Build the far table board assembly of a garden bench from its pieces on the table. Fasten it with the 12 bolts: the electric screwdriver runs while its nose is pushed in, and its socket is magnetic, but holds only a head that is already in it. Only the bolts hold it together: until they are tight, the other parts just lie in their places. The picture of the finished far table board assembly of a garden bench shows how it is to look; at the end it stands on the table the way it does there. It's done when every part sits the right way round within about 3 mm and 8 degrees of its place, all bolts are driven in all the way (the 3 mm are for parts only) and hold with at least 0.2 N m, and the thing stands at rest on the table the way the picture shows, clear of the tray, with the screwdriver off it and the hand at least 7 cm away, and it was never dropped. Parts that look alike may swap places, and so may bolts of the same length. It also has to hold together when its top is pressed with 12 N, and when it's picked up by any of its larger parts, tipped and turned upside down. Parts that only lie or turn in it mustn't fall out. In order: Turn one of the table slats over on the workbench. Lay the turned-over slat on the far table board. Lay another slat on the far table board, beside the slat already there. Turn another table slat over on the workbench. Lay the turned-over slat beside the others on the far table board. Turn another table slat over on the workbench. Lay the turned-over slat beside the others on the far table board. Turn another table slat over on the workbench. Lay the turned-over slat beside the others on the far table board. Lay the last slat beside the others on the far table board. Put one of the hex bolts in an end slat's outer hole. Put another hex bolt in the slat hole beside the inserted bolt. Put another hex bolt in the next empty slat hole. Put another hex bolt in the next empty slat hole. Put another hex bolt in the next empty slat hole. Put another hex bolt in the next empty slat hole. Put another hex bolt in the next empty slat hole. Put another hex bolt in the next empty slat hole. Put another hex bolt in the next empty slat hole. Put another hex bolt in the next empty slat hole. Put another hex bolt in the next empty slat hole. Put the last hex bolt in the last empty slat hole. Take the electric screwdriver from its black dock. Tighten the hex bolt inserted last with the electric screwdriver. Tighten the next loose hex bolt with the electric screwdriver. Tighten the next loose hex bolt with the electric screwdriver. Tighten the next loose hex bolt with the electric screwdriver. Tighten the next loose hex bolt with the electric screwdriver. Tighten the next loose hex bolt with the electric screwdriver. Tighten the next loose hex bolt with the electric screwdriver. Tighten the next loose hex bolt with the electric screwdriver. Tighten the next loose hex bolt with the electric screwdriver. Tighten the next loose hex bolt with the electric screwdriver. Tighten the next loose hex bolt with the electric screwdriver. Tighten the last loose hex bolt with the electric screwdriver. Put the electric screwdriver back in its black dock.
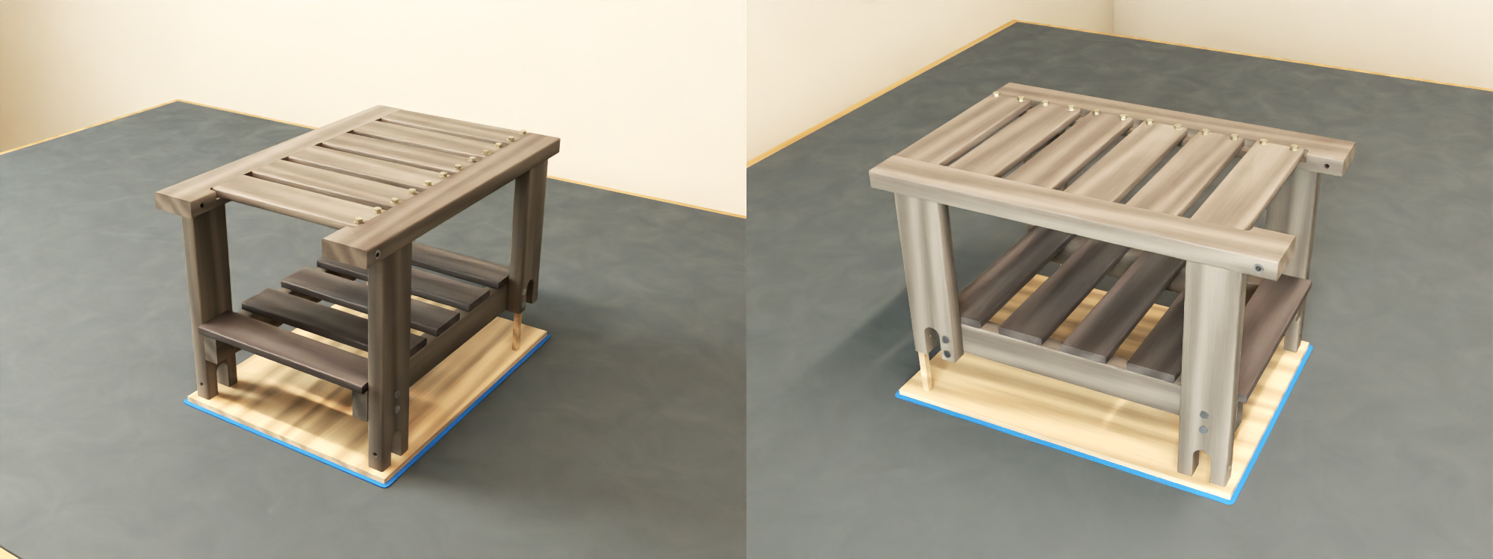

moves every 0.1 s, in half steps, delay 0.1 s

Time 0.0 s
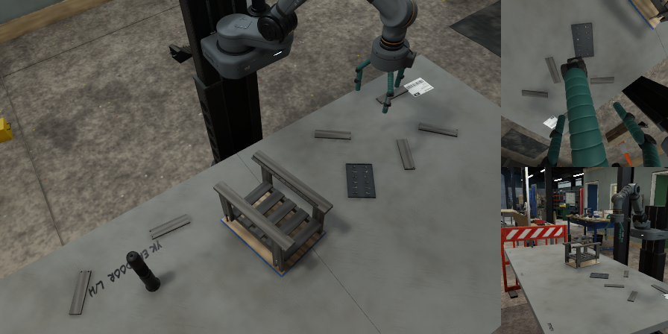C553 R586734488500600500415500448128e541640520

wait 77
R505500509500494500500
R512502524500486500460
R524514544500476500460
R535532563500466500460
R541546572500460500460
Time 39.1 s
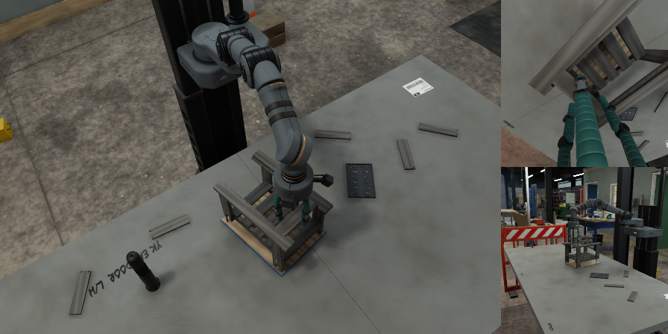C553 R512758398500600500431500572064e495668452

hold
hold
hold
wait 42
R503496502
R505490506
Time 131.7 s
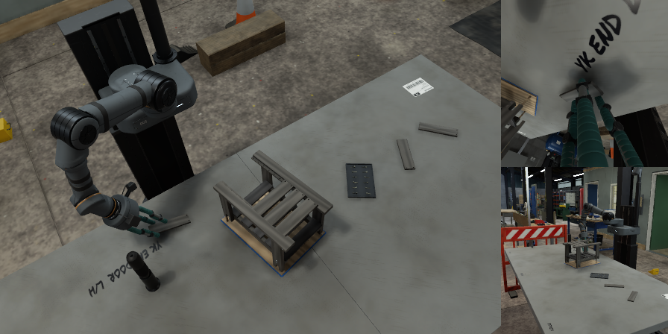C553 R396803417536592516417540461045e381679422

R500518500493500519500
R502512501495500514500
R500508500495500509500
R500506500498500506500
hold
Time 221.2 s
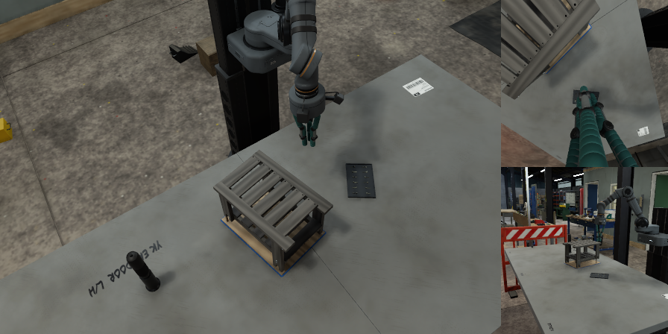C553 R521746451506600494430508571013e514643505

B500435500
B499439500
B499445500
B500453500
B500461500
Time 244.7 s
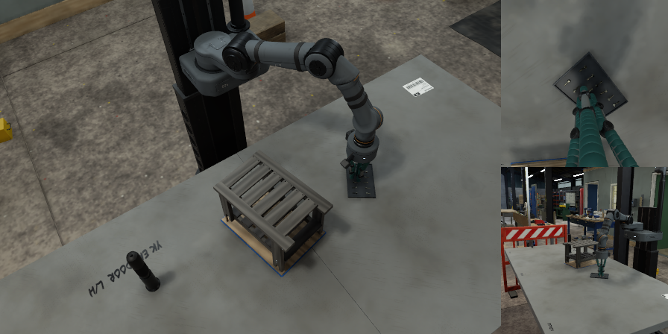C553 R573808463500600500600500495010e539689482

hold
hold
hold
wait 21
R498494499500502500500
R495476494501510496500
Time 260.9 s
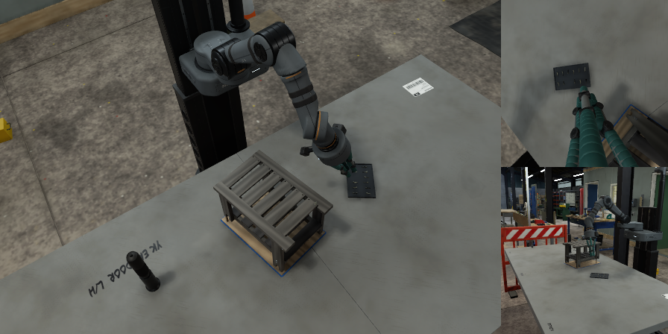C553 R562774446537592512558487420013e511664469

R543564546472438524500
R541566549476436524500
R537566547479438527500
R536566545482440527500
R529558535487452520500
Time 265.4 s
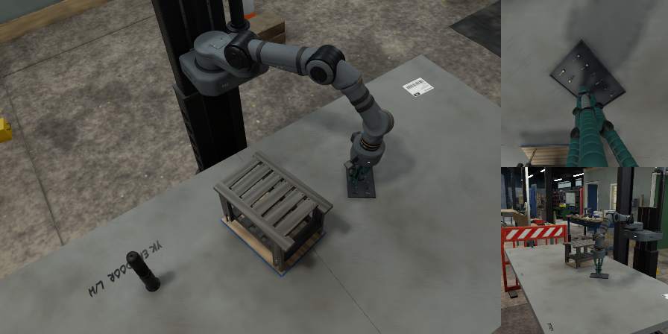C553 R571806458489599502599511490013e540695481

R501510498
R500506500
R500504500
hold
hold
R500500500500500500494
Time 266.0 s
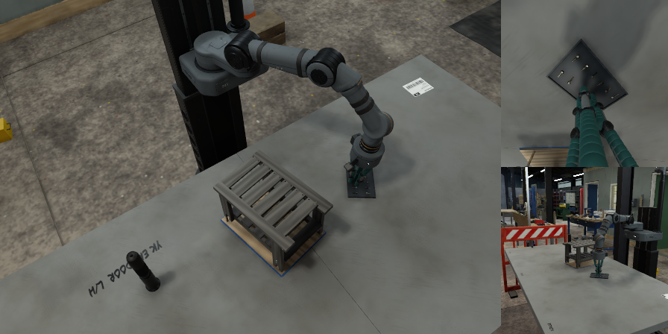C553 R571807458489599501599511490013e541696481

hold
hold
hold
R500500500500500500497
hold
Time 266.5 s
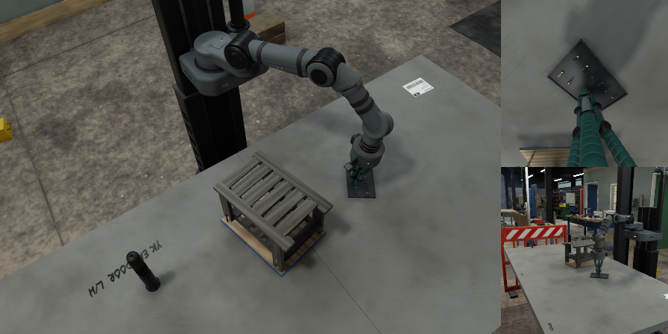C553 R571807458489599501599511490005e541696481

hold
R503500500
R508498499
R514498498
R515500497
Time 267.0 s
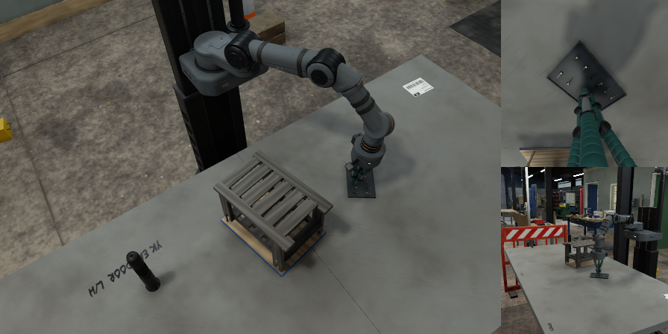C553 R573807458489599502599511490005e541697482

R511502499
R507502498
R504500498
R501500498498500499507
hold
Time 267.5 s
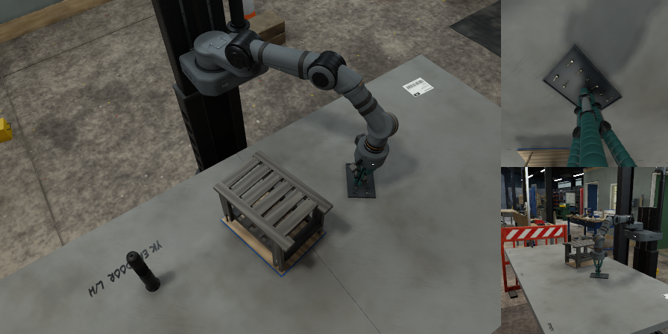C553 R574807457489599501599511490005e542699482

hold
hold
hold
R500498500
R505488504501500498500
R515476514501500493500
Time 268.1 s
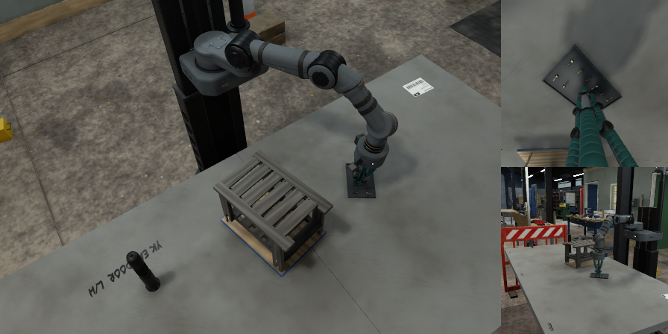C553 R574807457490599501599510490013e542698482

R523470523499500489500
R528470526498500486500
R524478521500500487500
R511490511
hold
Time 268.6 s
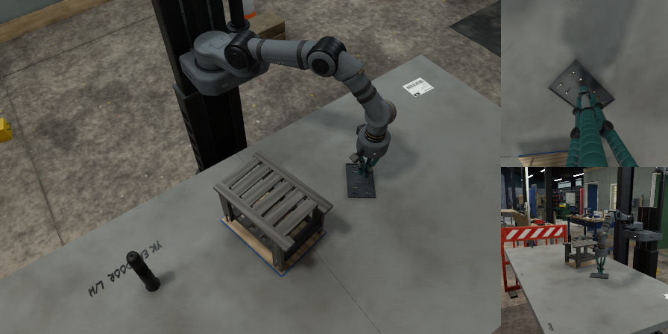C553 R580800463500600500599500490013e541688485

hold
hold
hold
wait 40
R492504494500500500504
R478510486500504500500
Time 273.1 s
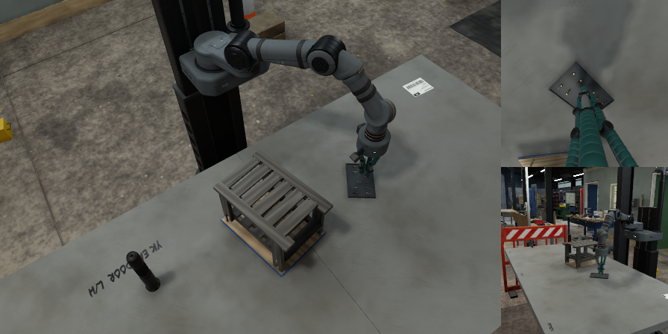C553 R580800462500600500599500490014e541688485

R467516480500506500500
R467520477498506499500
R475522483
R486520492500502500500
R497516498
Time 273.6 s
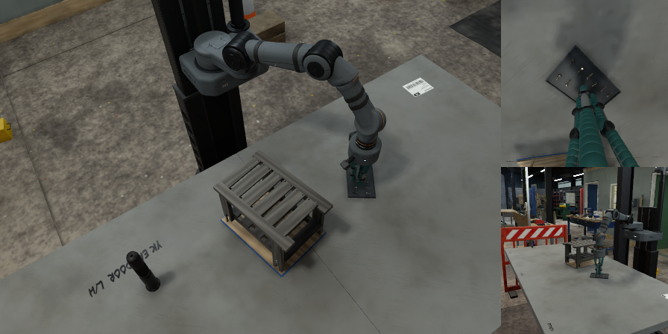C553 R573806458500600500599500486017e538690480

R500512500
R500508500
R497506500
R496504502
hold
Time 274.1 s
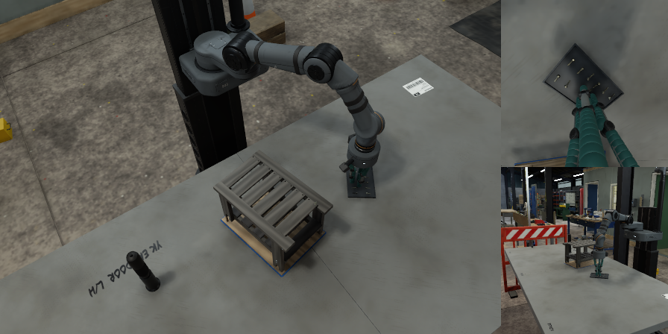C553 R572807458500600500599500486017e538691480

hold
hold
R500504500500500500491
hold
hold
R500502500
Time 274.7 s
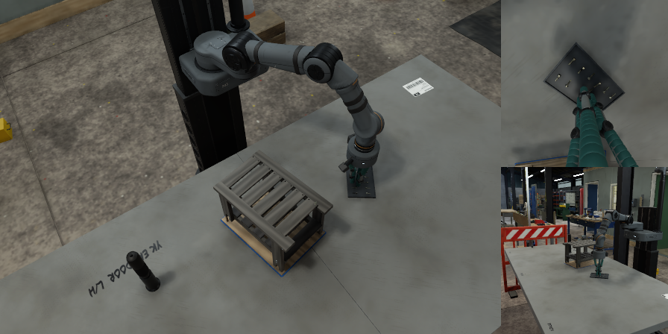C553 R572808458500600500599500486010e538691480

hold
hold
hold
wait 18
R497490498501504498500
R493472492501512496500
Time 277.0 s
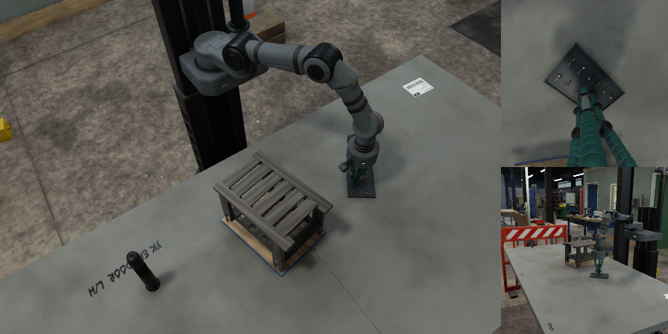C553 R572807458500600500599500484009e538690480

R483448482504526488500
R472428474510542480500
R464420465516554477500
R459420461520560475500
R459422461522562474500
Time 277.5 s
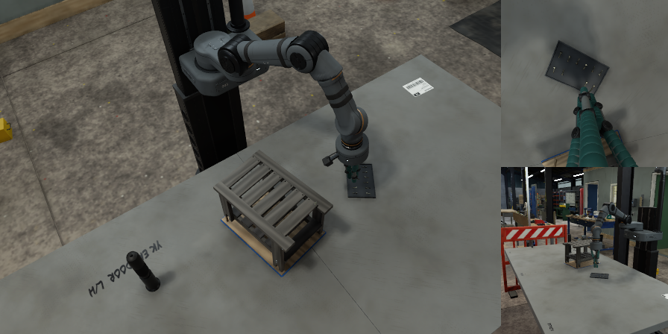C553 R565789451519598505584487447009e522672472

R461424459527562475500
R462426461531562476500
R461428462534560478500
R461432462537556478500e424476471
R459438461540556478500
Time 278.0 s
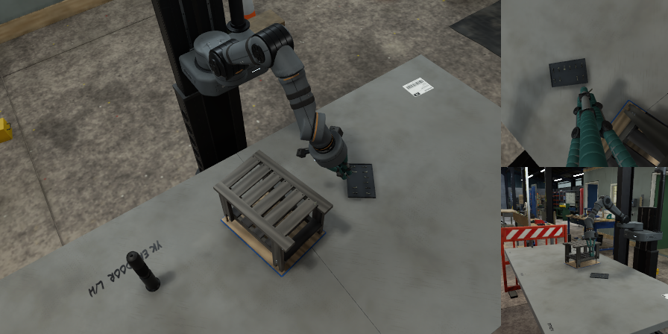C553 R554769440545588513539494408009e499661464

R461446462542554479500
R461452459546552480500
R461458459549548479500
R459464461550546481500
R459472461553546483500
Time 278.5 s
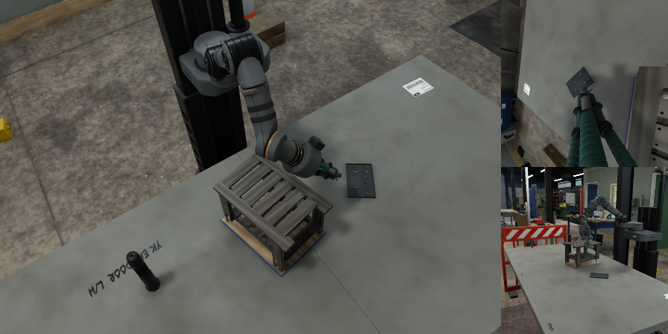C553 R543757430567571520495532405009e481663455

R459478461555542484500
R459482461558538484500
R459486461559536485500
R458488460561534486500
R458486460562532485500
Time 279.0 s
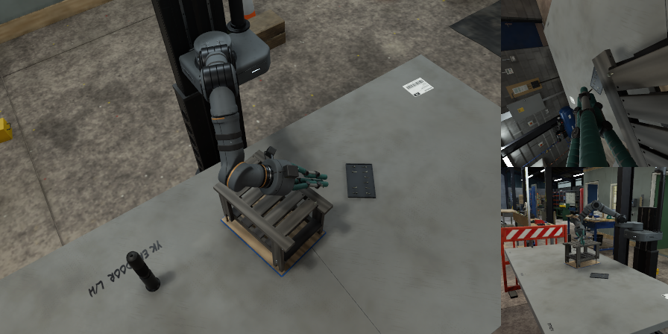C553 R532752419584549526473577442009e465676443

R459486461562528485500
R459488461564524486500
R469500468551516489500
R482516481530510493500
R495520494512504497500
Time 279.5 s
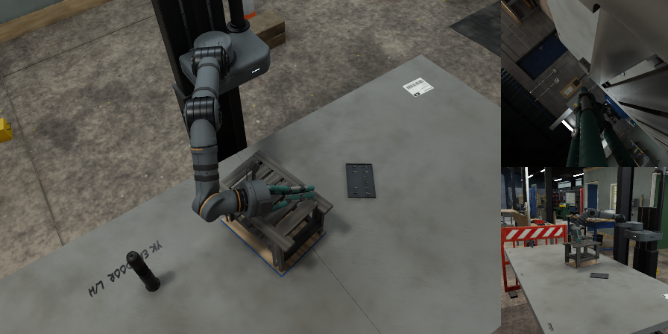C553 R523751410592526528475596491009e454695436

R500514497
R500508500
R500506500
hold
hold
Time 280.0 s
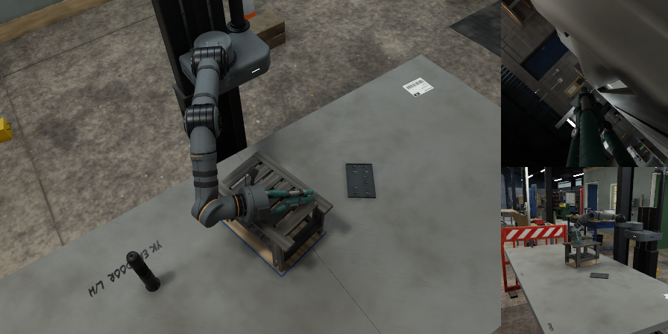C553 R523753410593526528476597492009e454698436

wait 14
R500502500
R500504500
R502506501
R502506501
R500506500
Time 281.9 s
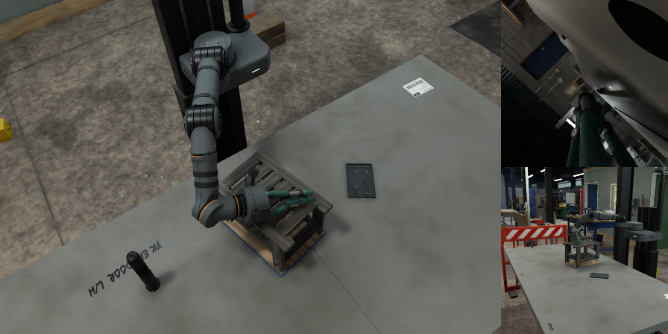C553 R523754410593526528476597492009e454698436

R500506500
R500506500
R500506500
R500500500
hold
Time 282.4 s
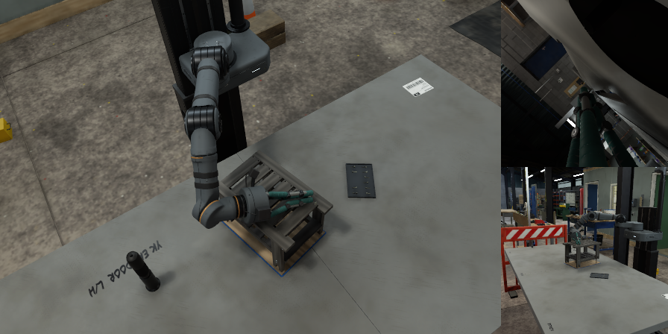C553 R523755410593525528476597492009e454699435

hold
hold
hold
hold
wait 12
R499498502
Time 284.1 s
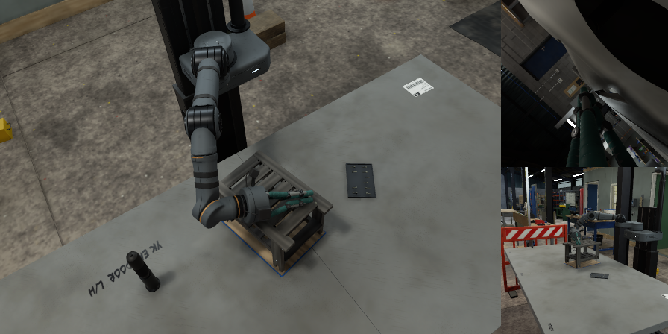C553 R523755410593526528476597492009e454698435

hold
R499502502
R500504500
R500506500
R500506500
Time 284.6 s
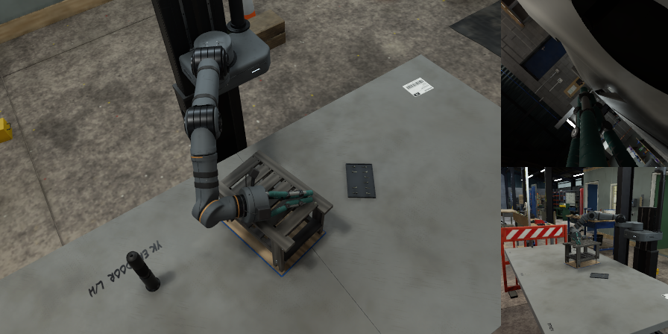C553 R523755410593526528476597492009e454699435

R500506500
hold
hold
hold
hold
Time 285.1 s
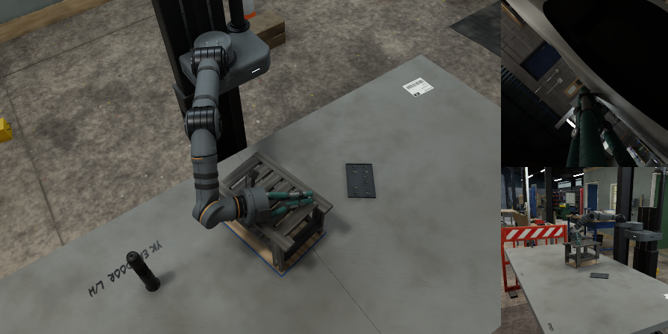C553 R523756410593526528476597492009e454699435

hold
hold
hold
hold
hold
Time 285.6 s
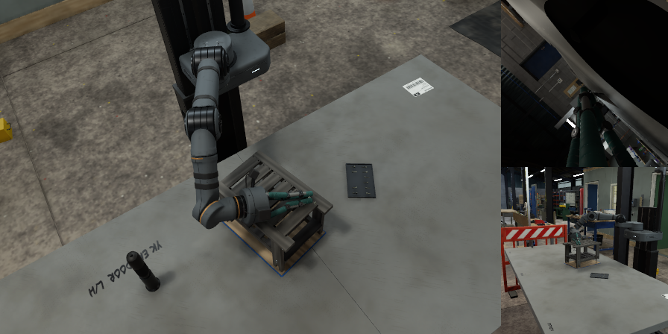C553 R523756410593526528476597492009e454699435

hold
hold
hold
hold
hold
R500500500500500500505
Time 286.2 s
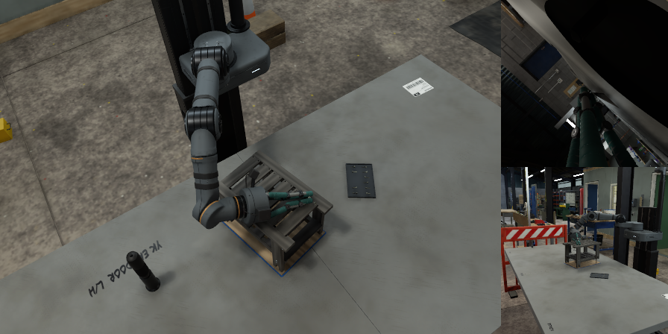C553 R523756410593526528476597492009e454699435

hold
hold
hold
hold
hold
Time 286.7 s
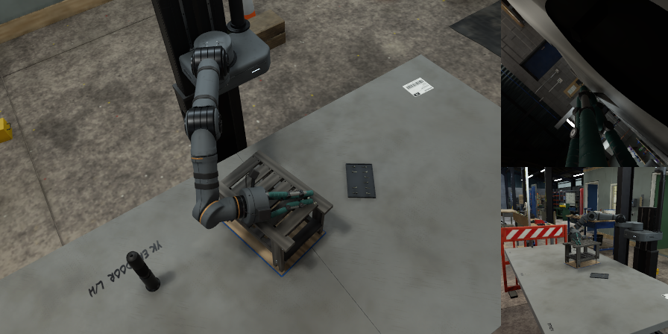C553 R523756410593526528476597492014e454699435

hold
hold
hold
hold
hold
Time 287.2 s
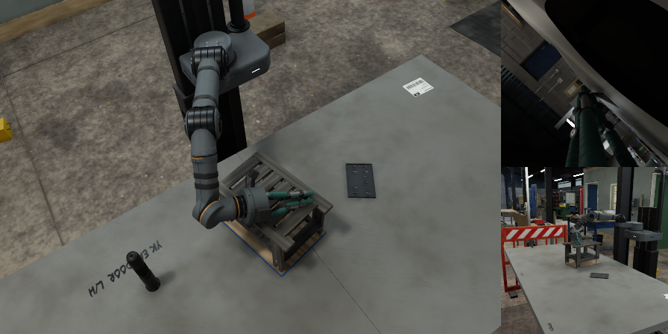C553 R523756410593526528476597492014e454699435

hold
hold
hold
hold
hold
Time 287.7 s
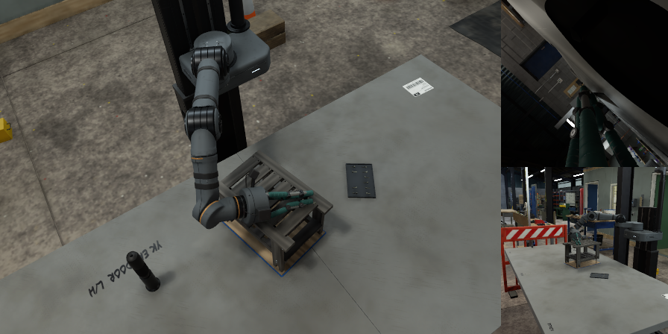C553 R523756410593526528476597492014e454699435

hold
R500496500
R498490499
R498476499
R503464502500500503503
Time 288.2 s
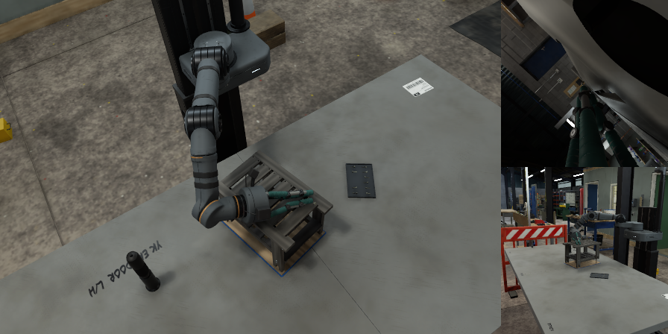C553 R523753410593526528476597492014e454697436

R528474522500502526500
R559496548499506550496
R579510564498508564500
R580520567497508569500
R570536559494510566500
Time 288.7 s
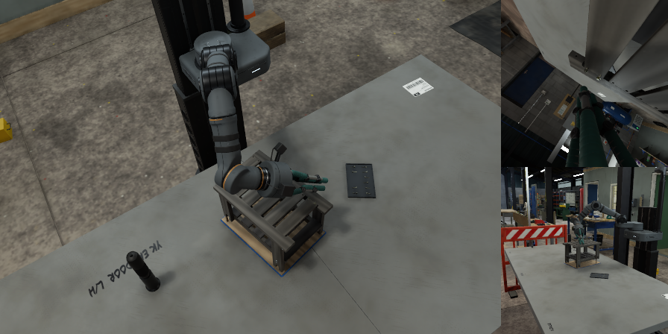C553 R537752422575562523437578494013e474668449

R562552553494512561500
R556566548493512555500
R553576543494512551500
R549582538493510545500
R546586535491510541500
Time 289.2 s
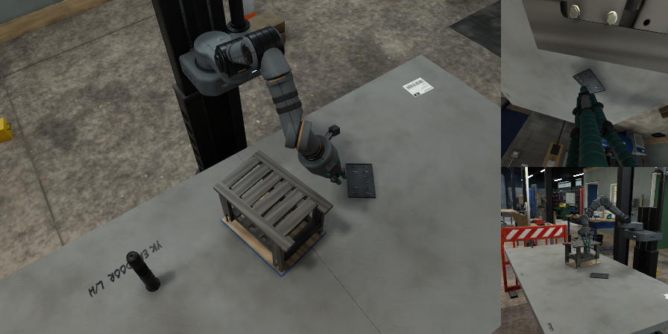C553 R552770435538592512408539499013e503663464

R542588535491510538500
R540590536491510538500
R537590534490510535500
R535586530490510533500
R524570521492508524500
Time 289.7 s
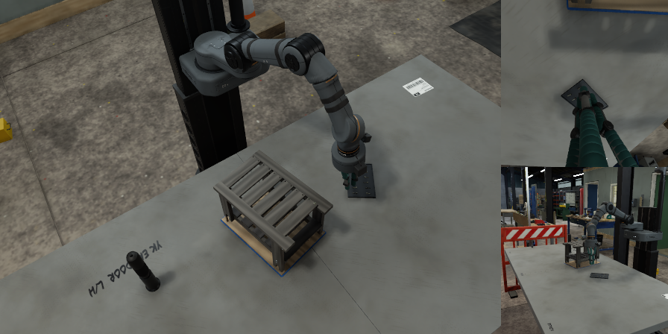C553 R563793444507600503400507506013e528679473

R513552513493504515500
R502528504495502506500
hold
R500502500
hold
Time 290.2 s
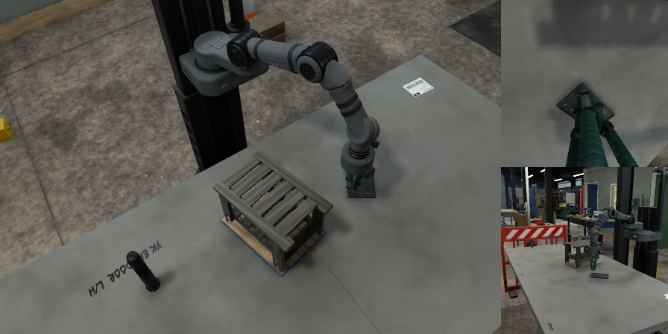C553 R565800446500600500400500508013e533686475

hold
hold
hold
hold
hold
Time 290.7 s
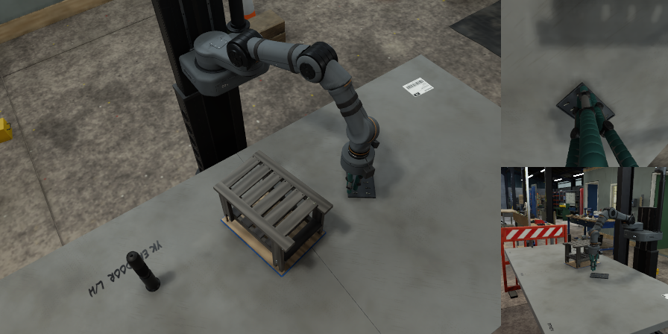C553 R565800446500600500400500508013e533686475

hold
hold
hold
hold
hold
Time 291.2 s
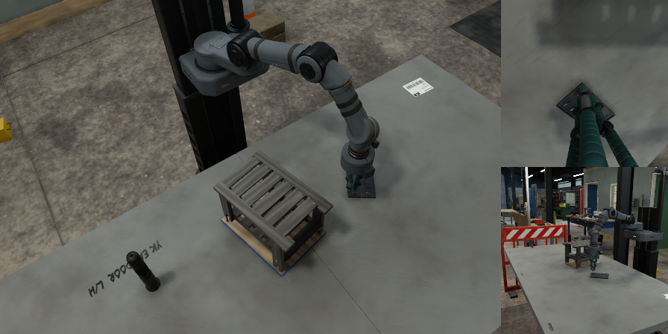C553 R565800446500600500400500508013e533686475

hold
hold
hold
hold
hold
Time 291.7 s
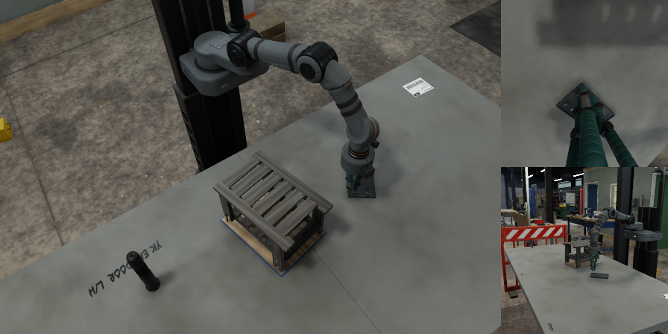C553 R565800446500600500400500508013e533686475

hold
hold
hold
hold
hold
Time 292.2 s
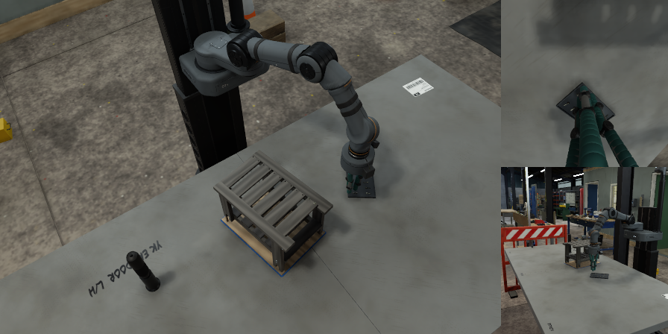C553 R565800446500600500400500508013e533686475

hold
hold
hold
hold
hold
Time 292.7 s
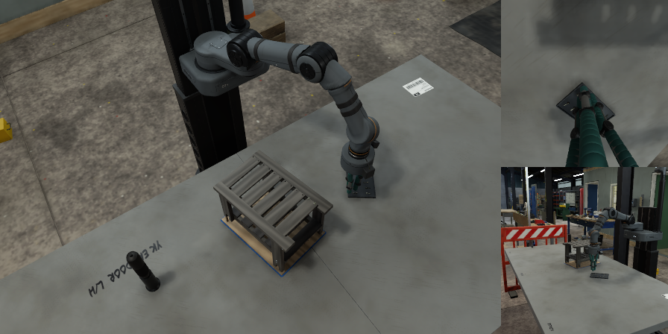C553 R565800446500600500400500508013e533686475

hold
hold
hold
hold
hold
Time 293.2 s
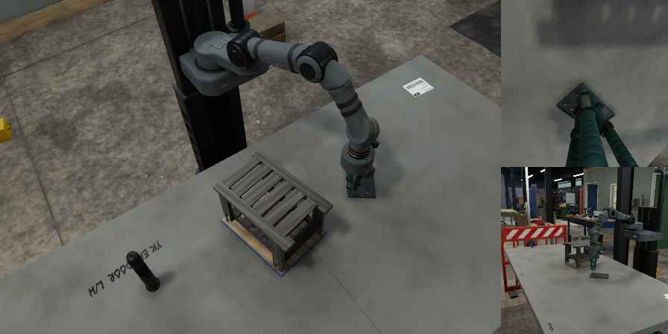C553 R565800446500600500400500508013e533686475

hold
hold
hold
hold
hold
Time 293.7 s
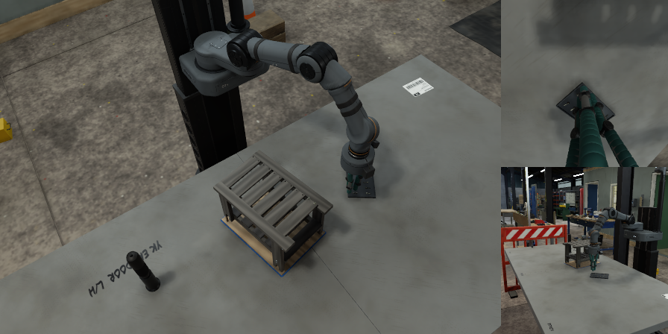C553 R565800446500600500400500508013e533686475

hold
hold
hold
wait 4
R513506510
R524512521
